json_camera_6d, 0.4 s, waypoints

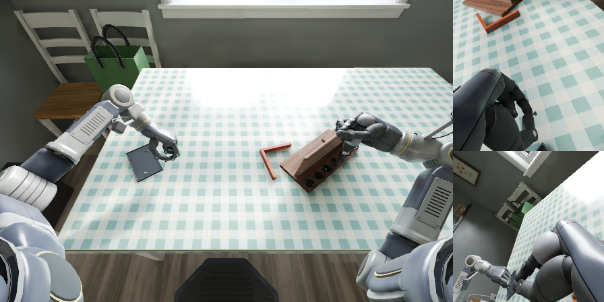R 277 -61 471, -100 6 -5, -8 -72 69, 0, tips 16 21 124, 21 27 114, 6 40 75, -10 38 74, -22 37 72. L -204 33 644, -5 83 55, -99 2 -12, 0, tips 17 -39 106, 19 -52 108, 7 -44 67, -10 -41 59, -21 -40 54. Base. Head 0 53. Camera 597, 0 -60 -80
{"right": {"position": [0.277, -0.061, 0.471], "rotation": [-0.009, -0.696, -0.718, -0.080, -0.715, 0.694], "gripper": 0.000, "thumb": [0.016, 0.021, 0.124], "index": [0.021, 0.027, 0.114], "middle": [0.006, 0.040, 0.075], "ring": [-0.010, 0.038, 0.074], "little": [-0.022, 0.037, 0.072]}, "left": {"position": [-0.204, 0.033, 0.644], "rotation": [0.114, 0.552, -0.826, -0.992, 0.018, -0.125], "gripper": 0.000, "thumb": [0.017, -0.039, 0.106], "index": [0.019, -0.052, 0.108], "middle": [0.007, -0.044, 0.067], "ring": [-0.010, -0.041, 0.059], "little": [-0.021, -0.040, 0.054]}, "base": [0.000, 0.000, 0.000], "head": [0.000, 0.925]}

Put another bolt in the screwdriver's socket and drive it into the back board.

{"right": {"position": [0.227, -0.117, 0.473], "rotation": [0.171, -0.846, -0.504, 0.137, -0.487, 0.863], "gripper": 0.000, "thumb": [0.024, 0.048, 0.116], "index": [0.024, 0.013, 0.102], "middle": [0.007, 0.040, 0.070], "ring": [-0.010, 0.040, 0.066], "little": [-0.021, 0.039, 0.060]}, "left": {"position": [-0.158, 0.033, 0.627], "rotation": [0.490, 0.327, -0.808, -0.872, 0.199, -0.448], "gripper": 0.000, "thumb": [0.017, -0.042, 0.104], "index": [0.019, -0.049, 0.107], "middle": [0.007, -0.044, 0.067], "ring": [-0.010, -0.041, 0.060], "little": [-0.021, -0.040, 0.054]}, "base": [0.000, 0.000, 0.000], "head": [-0.001, 0.925]}
